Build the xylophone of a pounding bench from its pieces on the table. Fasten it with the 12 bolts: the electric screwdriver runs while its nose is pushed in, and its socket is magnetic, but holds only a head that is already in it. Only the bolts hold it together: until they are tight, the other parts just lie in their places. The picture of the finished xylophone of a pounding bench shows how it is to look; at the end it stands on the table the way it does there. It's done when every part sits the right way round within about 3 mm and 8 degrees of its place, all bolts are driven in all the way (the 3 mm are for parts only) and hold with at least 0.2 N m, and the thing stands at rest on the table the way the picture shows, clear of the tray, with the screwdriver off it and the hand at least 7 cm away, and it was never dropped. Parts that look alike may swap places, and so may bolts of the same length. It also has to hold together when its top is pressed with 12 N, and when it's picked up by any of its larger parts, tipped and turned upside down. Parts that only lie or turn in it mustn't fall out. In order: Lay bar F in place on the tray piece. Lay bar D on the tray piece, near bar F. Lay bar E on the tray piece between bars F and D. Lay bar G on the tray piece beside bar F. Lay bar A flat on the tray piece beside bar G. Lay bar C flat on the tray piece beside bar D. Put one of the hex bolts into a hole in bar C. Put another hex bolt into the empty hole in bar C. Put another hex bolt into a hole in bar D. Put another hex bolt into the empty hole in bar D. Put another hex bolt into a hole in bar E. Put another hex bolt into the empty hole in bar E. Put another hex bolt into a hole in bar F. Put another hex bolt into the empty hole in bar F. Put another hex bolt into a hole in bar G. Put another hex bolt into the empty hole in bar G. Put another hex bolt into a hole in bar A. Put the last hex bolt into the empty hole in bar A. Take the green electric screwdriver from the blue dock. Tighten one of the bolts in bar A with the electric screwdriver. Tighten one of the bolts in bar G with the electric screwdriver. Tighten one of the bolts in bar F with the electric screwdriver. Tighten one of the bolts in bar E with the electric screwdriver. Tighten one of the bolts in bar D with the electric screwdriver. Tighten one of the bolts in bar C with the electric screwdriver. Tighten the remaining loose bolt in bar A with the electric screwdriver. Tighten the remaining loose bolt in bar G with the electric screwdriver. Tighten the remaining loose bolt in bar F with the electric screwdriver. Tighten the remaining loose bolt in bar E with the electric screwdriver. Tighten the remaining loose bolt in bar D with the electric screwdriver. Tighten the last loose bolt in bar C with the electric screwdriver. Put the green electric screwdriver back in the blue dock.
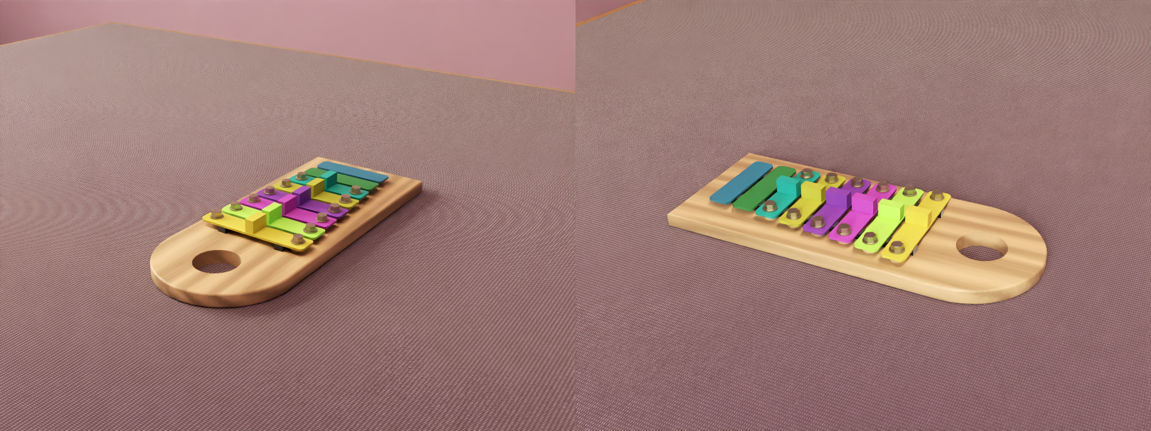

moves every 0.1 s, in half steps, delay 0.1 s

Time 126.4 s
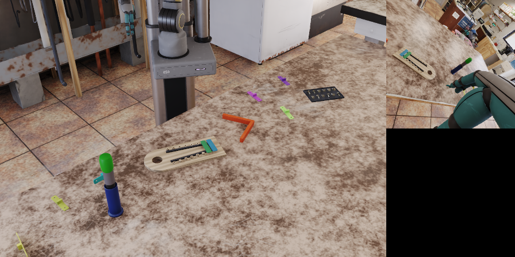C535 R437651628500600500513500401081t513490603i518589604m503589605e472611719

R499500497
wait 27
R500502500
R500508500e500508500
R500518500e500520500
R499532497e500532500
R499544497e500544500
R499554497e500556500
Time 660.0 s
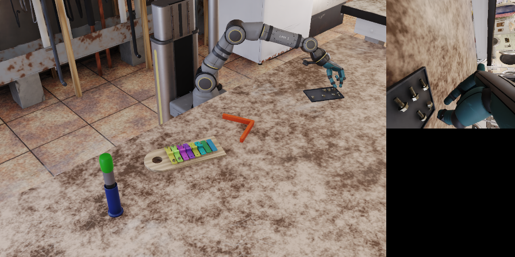C535 R648731649516578440597500526004t512528604i513552606m505537562e539679678

R502528497472498492500
R501526498
R500522500
R499514497
R497510498
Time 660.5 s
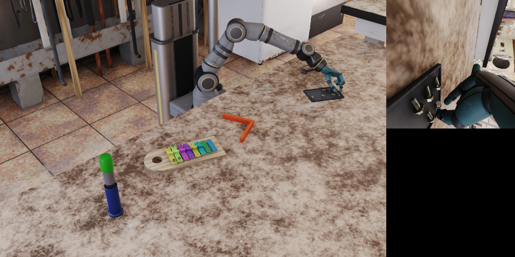C535 R648736649520567429596500527004t512528604i513552606m505537562e540680684

R495510497
R493508496498492499500
R493504496500482500500
R492502493500474500500
R492500493500470500500
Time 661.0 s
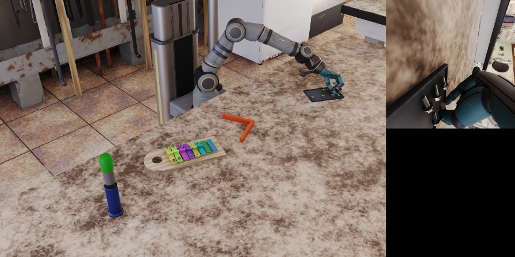C535 R648738648523567430595500532004t512528604i513552606m505537562e539680684

R491498495501474498500
hold
R498500499497492505500
R502502501494498515500
R503504502492500516500
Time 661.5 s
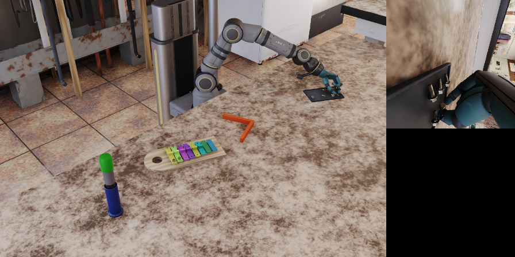C535 R647738648531567432590503544004t512528604i513552606m505537562e537678678

hold
hold
hold
R498500499
hold
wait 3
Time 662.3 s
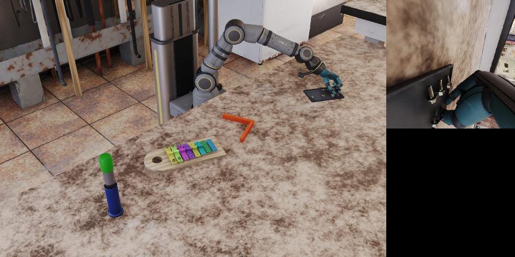C535 R647739648528567431589509544004t512528604i513551605m505537562e538679677

Ri499500499
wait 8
Ri500500501
hold
hold
hold
hold
hold
hold
hold
Ri500501499
hold
hold
hold
hold
Ri500500501
hold
hold
hold
hold
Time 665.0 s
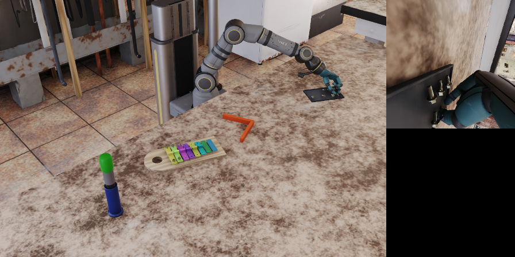C535 R647739648528567431589509544004t512528604i513551605m505537562e538679677

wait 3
R499500497500498500500
R498500496502490497500
R494500494504480493500
R492498493508472491500
R491498492509468489500
R492494493506476490500
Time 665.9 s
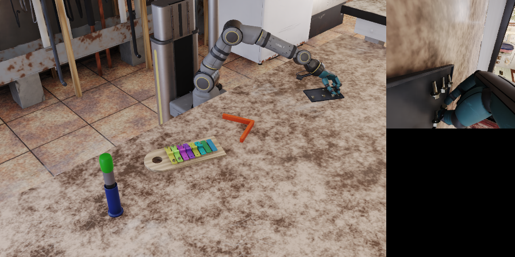C535 R647739648537567436584504554004t512528604i513552606m505537562e536678674

hold
R497494501
R496498502501498498500
hold
R497500501
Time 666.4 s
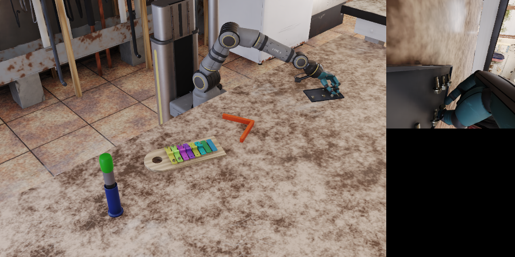C535 R646738648545567441579500561004t512528604i513552606m505537562e532678667

hold
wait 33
R498498499501500498500
R498500499509500489500
R499500497518500478500
R499500497518500478500
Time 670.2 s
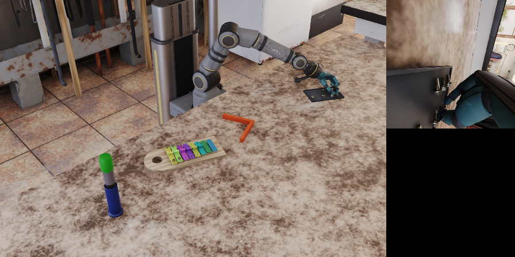C535 R646738648547567443579496561004t512528604i513552606m505537562e532678666

hold
hold
hold
hold
Rt500501500i500497500
Rt500504500i500494500
